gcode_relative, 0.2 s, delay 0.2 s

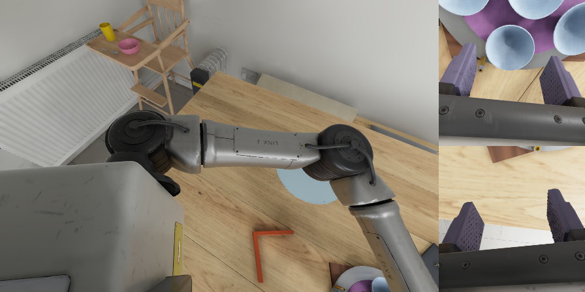R 454 -305 108, 7 20 -98, 95 -32 0, 76. L 515 -122 94, 16 -9 -98, -35 -94 3, 76. Base. Camera 165 66 634, 4 49 -87, 100 -8 0

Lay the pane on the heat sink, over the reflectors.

T2 G91 G1 X22.3 Y17.9 Z8.2 A1.2 B2.7 C4.6 S76.3
